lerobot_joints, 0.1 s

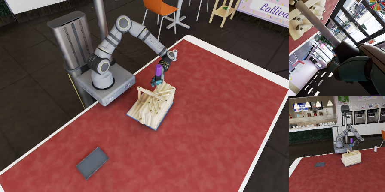R joints -92 46 -56 103 -40 87 34, 371 95 266, -35 -94 -7, 94 -34 -4, 0, tips 30 55 85, 16 29 61, 5 28 60. Torso joints 516. Base. Camera 761 -390 946, -40 46 -79, 74 67 1
{"j1.pos": -91.7, "j2.pos": 45.8, "j3.pos": -56.0, "j4.pos": 102.8, "j5.pos": -40.2, "j6.pos": 87.3, "j7.pos": 33.6, "grip.pos": 0, "thumb_x.pos": 30.5, "thumb_y.pos": 55.1, "thumb_z.pos": 85.0, "index_x.pos": 16.4, "index_y.pos": 28.9, "index_z.pos": 60.8, "middle_x.pos": 4.7, "middle_y.pos": 28.0, "middle_z.pos": 60.1, "t1.pos": 516.2, "forward.pos": 0.0, "left.pos": 0.0, "turn_left.pos": 0.0}

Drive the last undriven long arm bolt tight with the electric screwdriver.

{"j1.pos": -91.8, "j2.pos": 45.9, "j3.pos": -56.0, "j4.pos": 102.9, "j5.pos": -40.3, "j6.pos": 87.4, "j7.pos": 33.3, "grip.pos": 0, "thumb_x.pos": 28.5, "thumb_y.pos": 59.8, "thumb_z.pos": 81.8, "index_x.pos": 17.5, "index_y.pos": 36.9, "index_z.pos": 43.9, "middle_x.pos": 3.7, "middle_y.pos": 38.0, "middle_z.pos": 47.1, "t1.pos": 516.3, "forward.pos": 0.2, "left.pos": -0.1, "turn_left.pos": 0.0}
